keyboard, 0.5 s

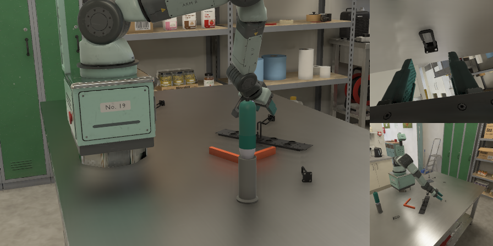R 258 392 1612, 43 62 66, -78 -12 62, 50. Camera 449, -1 26 97, 100 3 0

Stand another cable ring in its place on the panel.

> d7 f31 w13
